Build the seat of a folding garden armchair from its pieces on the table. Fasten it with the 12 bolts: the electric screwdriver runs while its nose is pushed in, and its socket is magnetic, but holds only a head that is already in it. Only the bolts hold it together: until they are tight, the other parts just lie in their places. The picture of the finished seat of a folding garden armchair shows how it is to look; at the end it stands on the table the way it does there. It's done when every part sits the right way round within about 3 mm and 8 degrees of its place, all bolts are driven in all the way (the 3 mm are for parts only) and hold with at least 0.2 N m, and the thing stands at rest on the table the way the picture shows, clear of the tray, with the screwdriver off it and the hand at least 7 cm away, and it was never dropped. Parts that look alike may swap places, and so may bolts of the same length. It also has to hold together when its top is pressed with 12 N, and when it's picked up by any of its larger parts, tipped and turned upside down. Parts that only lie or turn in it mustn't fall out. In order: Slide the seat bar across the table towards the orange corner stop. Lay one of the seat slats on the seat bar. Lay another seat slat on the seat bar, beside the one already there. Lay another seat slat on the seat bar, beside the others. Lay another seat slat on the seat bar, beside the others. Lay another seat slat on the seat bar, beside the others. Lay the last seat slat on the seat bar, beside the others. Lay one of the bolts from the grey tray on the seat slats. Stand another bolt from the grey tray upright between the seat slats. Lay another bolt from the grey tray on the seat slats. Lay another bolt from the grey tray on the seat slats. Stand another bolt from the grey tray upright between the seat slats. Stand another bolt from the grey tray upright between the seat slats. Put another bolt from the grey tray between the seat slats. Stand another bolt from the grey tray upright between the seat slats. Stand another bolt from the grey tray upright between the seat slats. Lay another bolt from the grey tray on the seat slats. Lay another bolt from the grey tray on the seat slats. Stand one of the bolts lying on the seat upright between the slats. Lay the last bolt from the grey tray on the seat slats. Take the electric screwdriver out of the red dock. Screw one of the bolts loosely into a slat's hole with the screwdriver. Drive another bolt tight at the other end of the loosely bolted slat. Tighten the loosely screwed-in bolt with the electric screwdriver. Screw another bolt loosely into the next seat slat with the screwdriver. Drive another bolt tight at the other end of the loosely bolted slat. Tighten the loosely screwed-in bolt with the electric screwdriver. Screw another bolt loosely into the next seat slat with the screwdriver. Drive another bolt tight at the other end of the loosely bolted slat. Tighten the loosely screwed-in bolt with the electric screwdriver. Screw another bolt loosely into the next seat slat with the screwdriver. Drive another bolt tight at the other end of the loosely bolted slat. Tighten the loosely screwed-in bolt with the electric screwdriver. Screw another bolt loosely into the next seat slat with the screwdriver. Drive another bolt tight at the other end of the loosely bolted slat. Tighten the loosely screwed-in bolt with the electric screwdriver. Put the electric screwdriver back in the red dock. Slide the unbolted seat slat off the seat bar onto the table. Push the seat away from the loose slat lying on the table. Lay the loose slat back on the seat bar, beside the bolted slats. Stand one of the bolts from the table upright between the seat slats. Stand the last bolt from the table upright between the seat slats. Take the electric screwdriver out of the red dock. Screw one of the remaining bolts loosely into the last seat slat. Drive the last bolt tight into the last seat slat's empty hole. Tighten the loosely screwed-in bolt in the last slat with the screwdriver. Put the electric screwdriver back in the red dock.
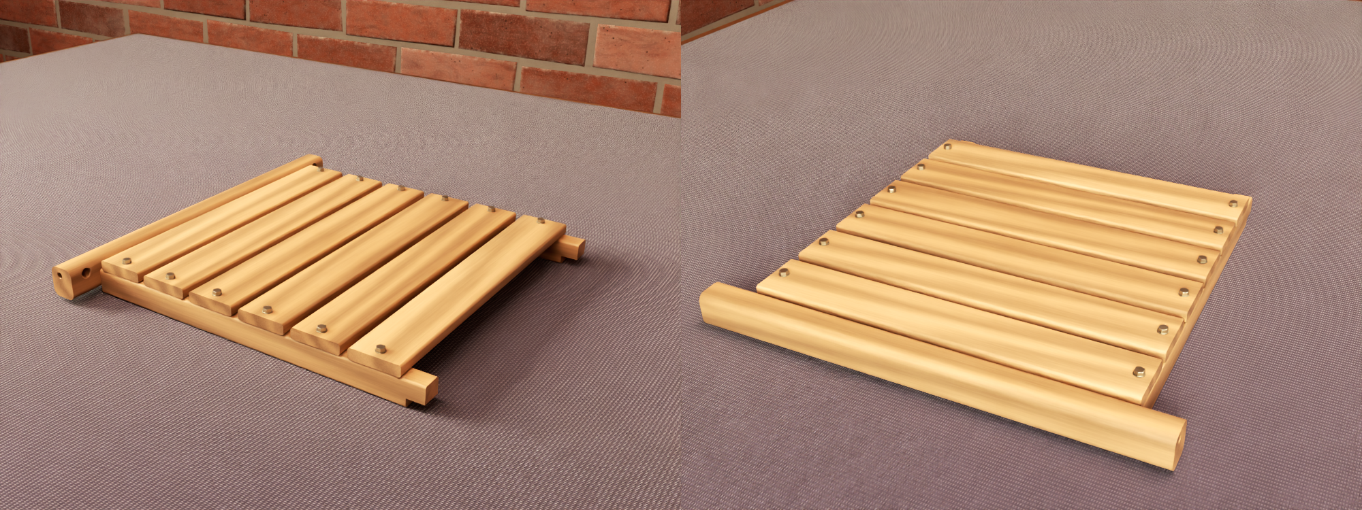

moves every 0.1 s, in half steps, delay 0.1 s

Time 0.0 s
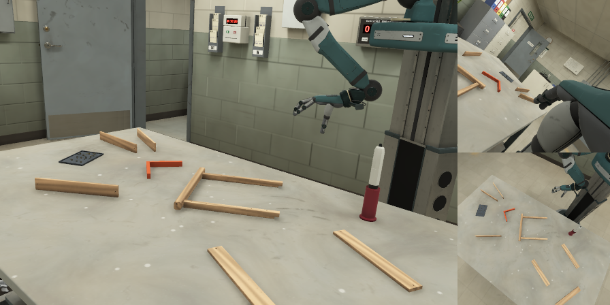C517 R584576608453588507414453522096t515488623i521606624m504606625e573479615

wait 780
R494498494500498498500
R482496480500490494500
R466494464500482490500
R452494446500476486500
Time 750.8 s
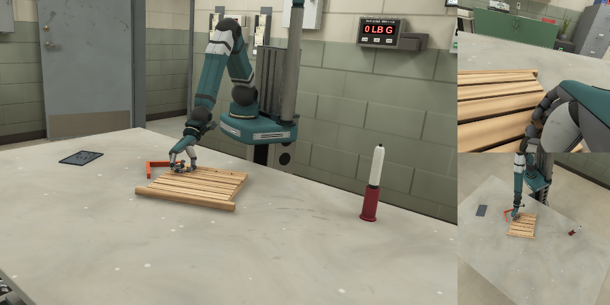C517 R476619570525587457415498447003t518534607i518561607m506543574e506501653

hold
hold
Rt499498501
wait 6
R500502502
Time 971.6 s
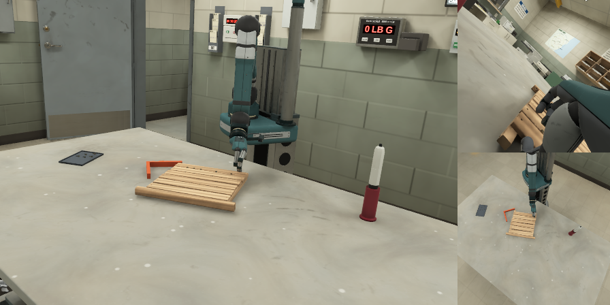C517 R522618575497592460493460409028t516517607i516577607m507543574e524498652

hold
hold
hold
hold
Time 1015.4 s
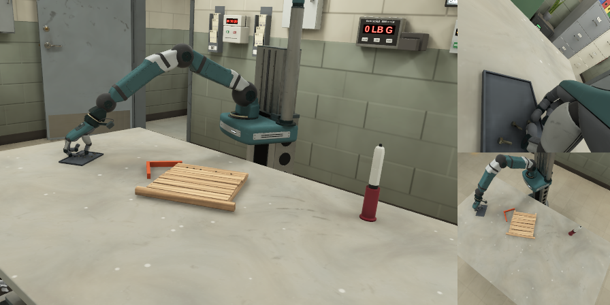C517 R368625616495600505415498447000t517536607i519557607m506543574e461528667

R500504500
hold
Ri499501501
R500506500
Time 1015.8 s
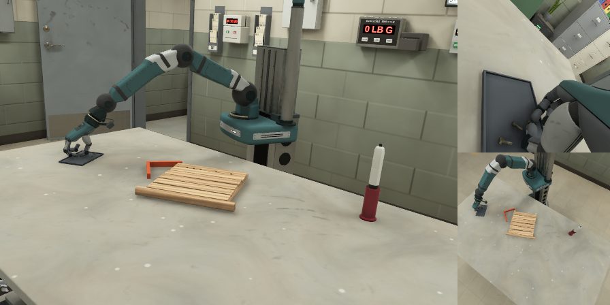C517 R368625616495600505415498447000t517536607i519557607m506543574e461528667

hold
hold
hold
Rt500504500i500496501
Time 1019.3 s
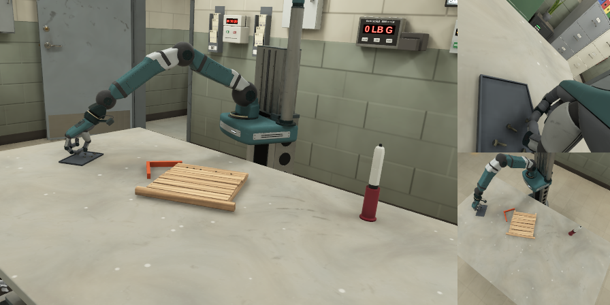C517 R368623616495600505415499447000t518540606i519553608m507545563e462526667

R500510500t501504498
hold
hold
R500500500
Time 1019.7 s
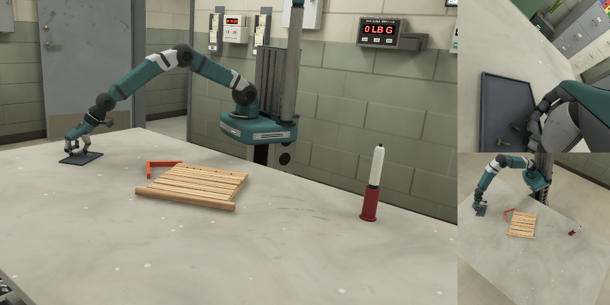C517 R368624616495600505415499447000t518540606i519553608m507545563e461528667

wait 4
Ri501496497
hold
hold
hold
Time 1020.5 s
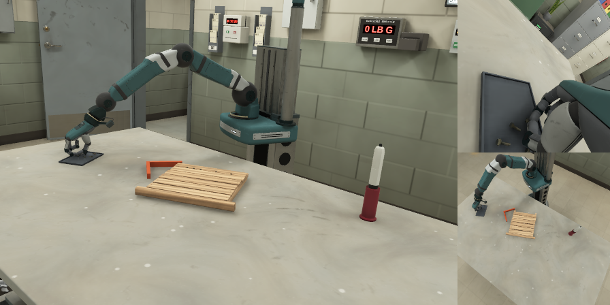C517 R368624616495600505415499447000t518540606i520553608m507545563e461528667

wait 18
Rt501504499
Ri500495497
hold
hold
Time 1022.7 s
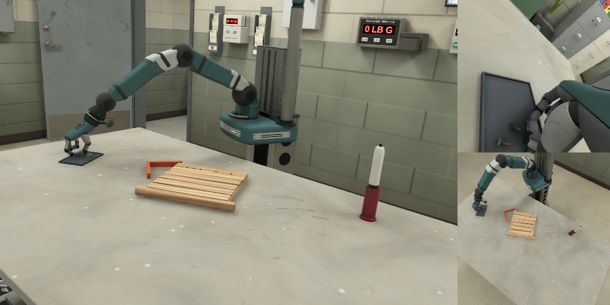C517 R368624616495600505415499447000t518540606i519553608m507545563e461528667

hold
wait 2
Rt500502499i500498498
Rt500499500i500501500
Rt500497500i500502500
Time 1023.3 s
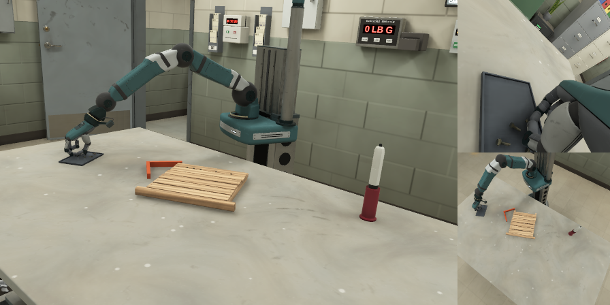C517 R368624616495600505415499447000t518540606i519553608m507545563e461528667

Rt500496500i500504500
Rt500497500m500500502
Rm500499506
hold
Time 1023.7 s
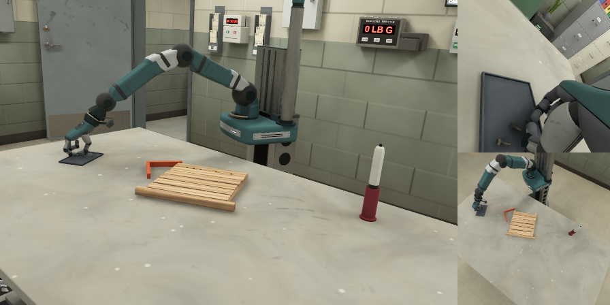C517 R368624616495600505415499447000t518537606i519557608m507545565e461528667

Rm500500506
R498494502m500500505
R496482506m500499505
R492480514502502498500
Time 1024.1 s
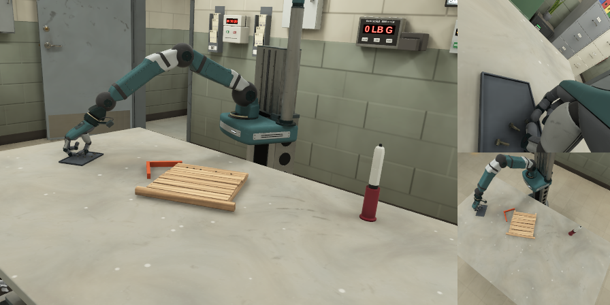C517 R368623617495600505415498447000t518537606i519557608m507544572e461527667

R490486522502504496500
R490494520
hold
hold
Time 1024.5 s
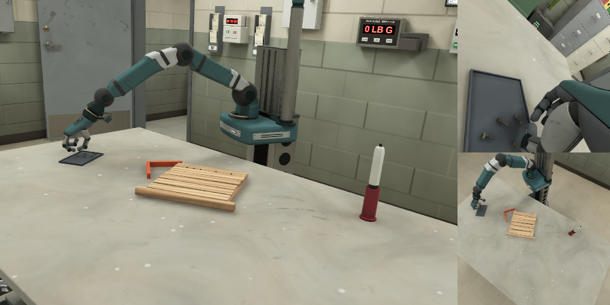C517 R366621620497600506414500449000t518537606i519557608m507543574e461526669

hold
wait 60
R502502498498502500500
R510508486494506502500
R516514478488508502500
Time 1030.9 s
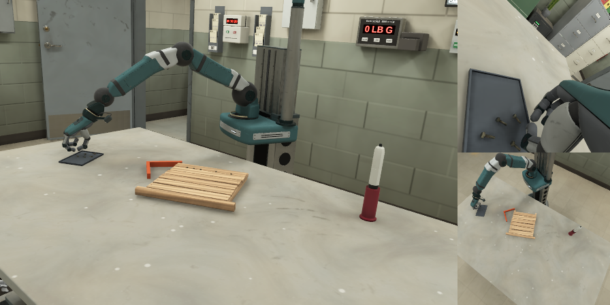C517 R366621620497600506414500449000t518537606i519557608m507543574e461526669

R514518482
R506518490496502500500
R502514496
R500508498
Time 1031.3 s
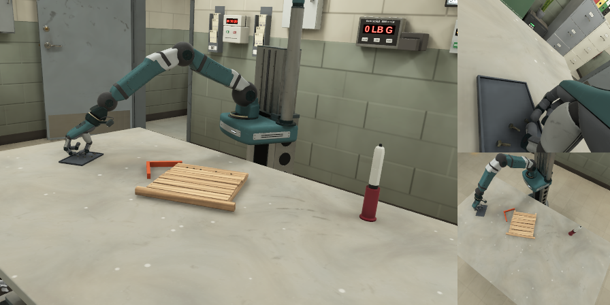C517 R369624617496600500412497453000t518537606i519557608m507543574e461527667

R500504500
hold
Ri499501500
hold
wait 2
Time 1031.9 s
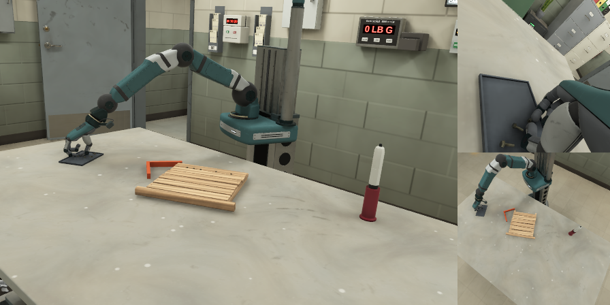C517 R369625616496600500412497453000t518537606i518558607m507543574e461527667

R500502502
R500504502
R500506500
hold
R500508500i499501501
Rt499499500
hold
Rt499502501i500498501
Rt500504501i500496501
hold
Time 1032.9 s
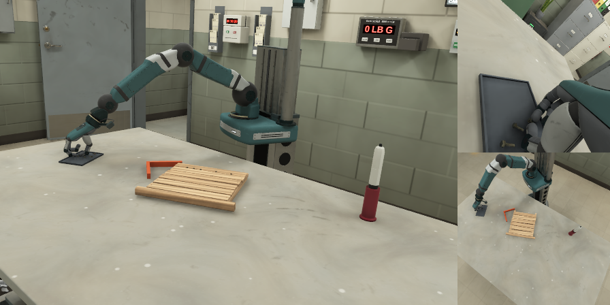C517 R369625616496600500412496453000t517538606i519556608m507543574e461527667

Rt501504500i501495500
Rt500503500
Rt500500499i500499499
Rt500502498i500497498m500500498
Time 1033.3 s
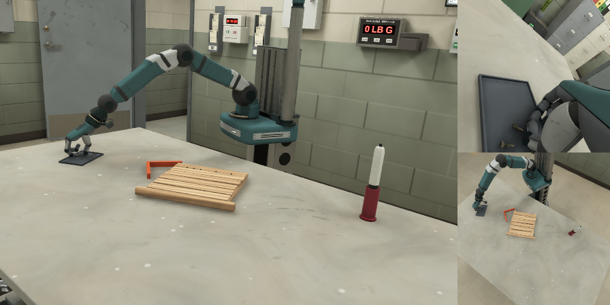C517 R368625616496600500412496453000t518540607i519553608m507543574e461527667

R502508502500500500500t501503497i501496497m500500497
Ri501496498m500500497
Rm500500497
Rm500500497
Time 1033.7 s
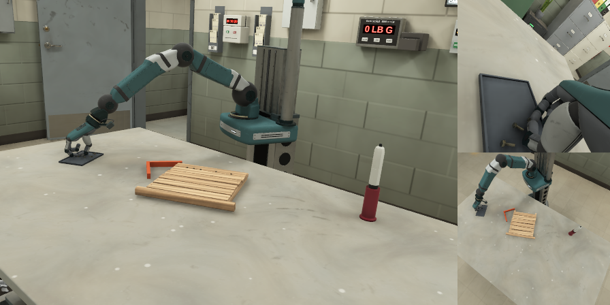C517 R369626616496600499412496453000t518540605i519553607m507543570e461527667

Rm500500497
Rm500500497
R500506500t500503499m500500497
Rm500500497
Rm500500497
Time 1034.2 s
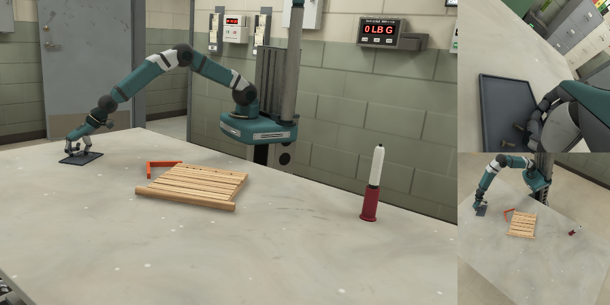C517 R369626616496600499412496453000t518540605i519553607m507543566e461527667

R500502500m500501498
R500498500m500501498
R500494500
R500488502m500501499
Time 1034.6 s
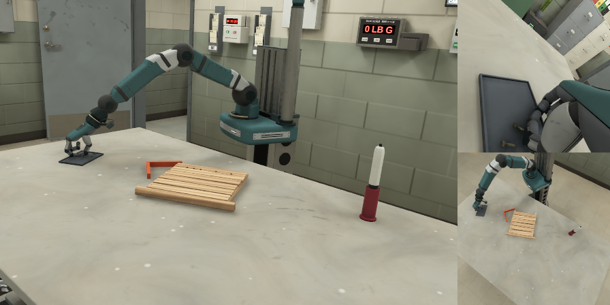C517 R369625616496600500412496453000t518540605i519553607m507544563e461527667

R500482502t500502499
R500480502t500503499m500500501
R500484500
Rm499500500
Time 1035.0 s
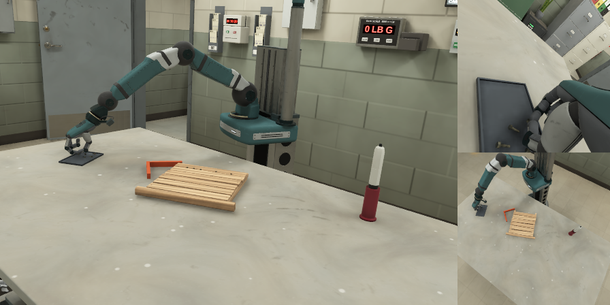C517 R369622616496600500412496453000t518540605i519553607m507545563e462525668

Rm500500499
hold
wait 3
R500494500t500502499
R502472498t500501500i500498499m500500501
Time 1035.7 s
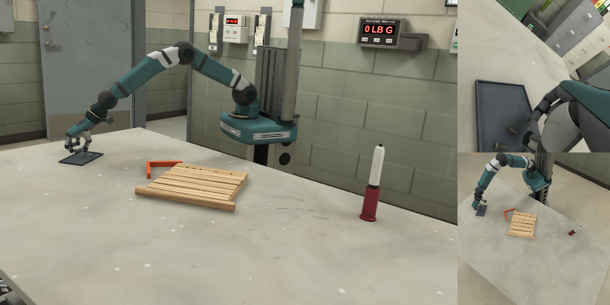C517 R369621616496600500412496453000t518540606i519553607m507545563e462525668

R512452490500498500500
R538454472500494498500m500500502
R560468454500490498500t501500500i500499499m500500503
R574484440500488498500m500499503
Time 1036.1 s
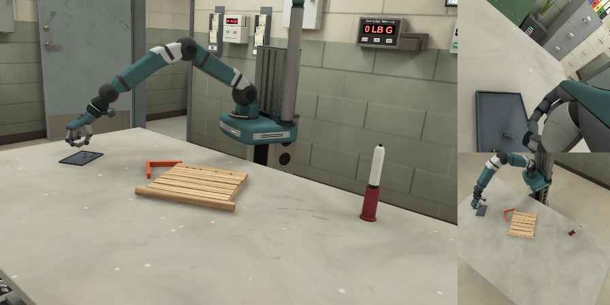C517 R372614614496600500413496451000t518540606i519553607m507545564e466520668

R580492432498486498500m500499503
R584492428498484498500m500500503
R586490428500484498500t499500500
R584492430500484498500
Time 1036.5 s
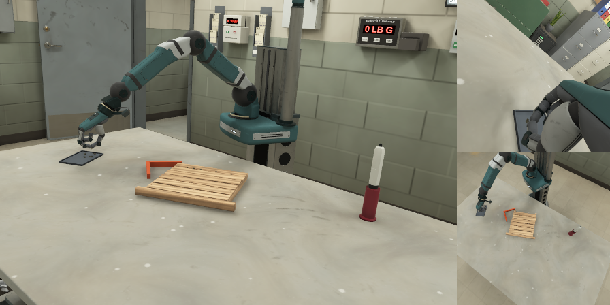C517 R388611601497600499418497443000t518540606i519553607m507544567e473514664

R582496432500486498500i500499500m500500501
R584498436498486498500
R588496440500484498500
R592494446500484498500m500500501
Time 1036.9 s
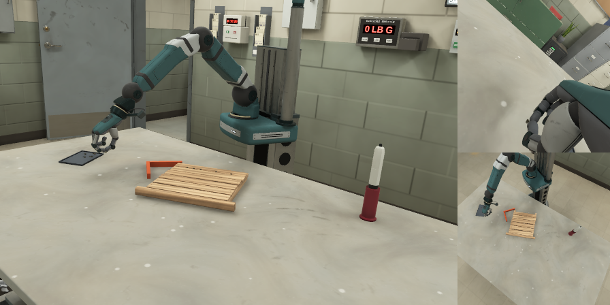C517 R407610586498600498426497433000t518540606i519553608m507544569e483510658

R596492450500484498500
R596492452500484498500
R596494450500484498500
R598496452500484496500
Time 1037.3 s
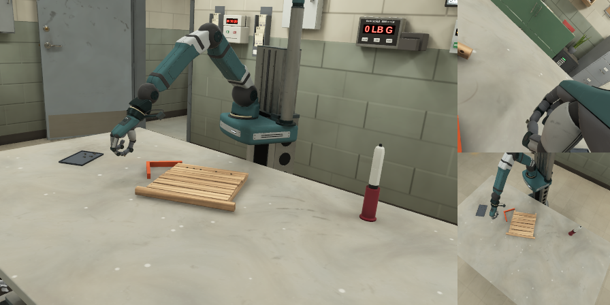C517 R424609577499600498433498426000t518540606i519553608m507544570e489507657

R602498458500484496500
R606500466498484498500
R608504472498484498500
R610506475500484498500
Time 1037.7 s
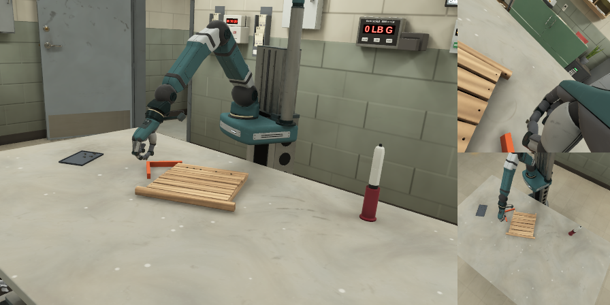C517 R444608569501600497442498419000t518540606i519553608m507544570e497503654

R610504477500484496500
R610502481500484496500
R608502484500482498500
R608502484500482498500
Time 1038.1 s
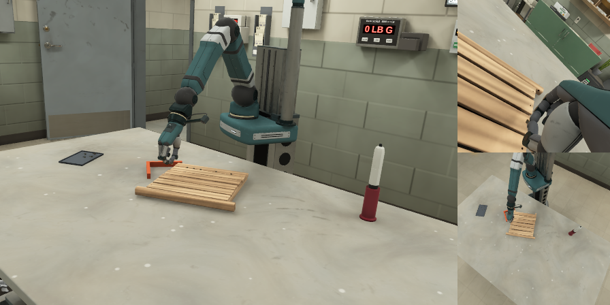C517 R469609564503600497453499412000t518540606i519553608m507544570e507500654

R610504487500482498500
R608502490500482498500i500499499
R606502492500482498500
R608506494502482496500
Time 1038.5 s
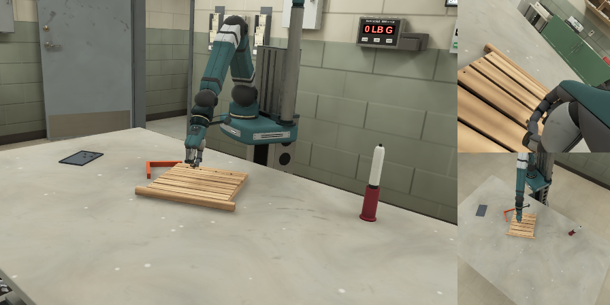C517 R487610562504600498464499407000t518540606i519553608m507544570e513498654

R604512496502484496500
R586520500500486498500
R560526500500490498500
R534526500
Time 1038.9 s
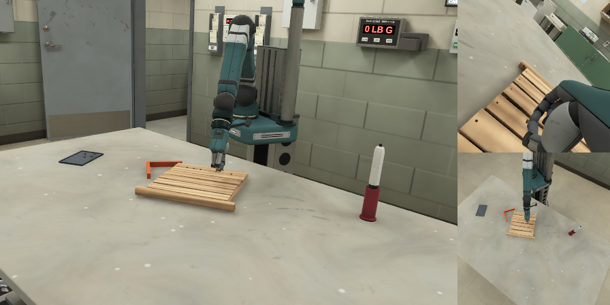C517 R507612562505600499475500403000t518540606i519553608m507544570e519498653

R514520500
R504514500
R500508502
R500506502
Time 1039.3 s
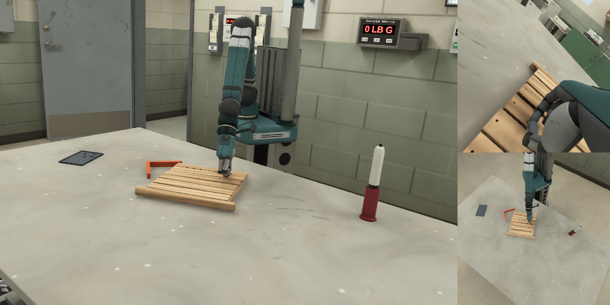C517 R511617562506600499477501403000t518540606i519553608m507544570e520500650

R500506502
hold
hold
hold
